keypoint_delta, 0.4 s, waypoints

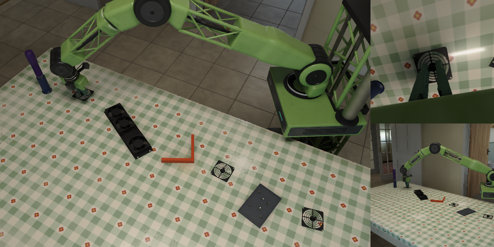R -476 1057 1029, 8 97 22, 91 2 -41, 16. Base. Camera 1084, 0 78 63, 100 0 0

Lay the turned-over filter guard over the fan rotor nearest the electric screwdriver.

R530475495511505478468506475 B500500500
